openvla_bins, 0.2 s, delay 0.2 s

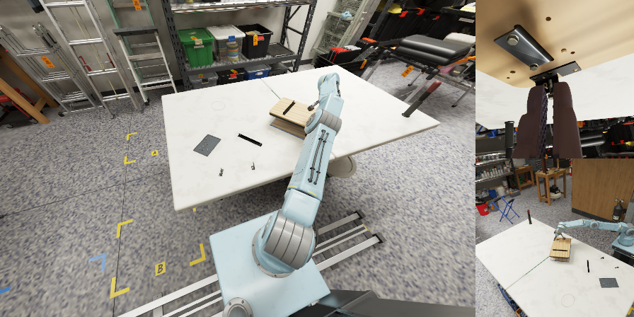R 504 -297 932, 34 33 88, -62 -63 48, 7. Base. Camera 671, 0 -62 -78

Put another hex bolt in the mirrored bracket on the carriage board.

128 128 128 128 128 128 28 128 128 128
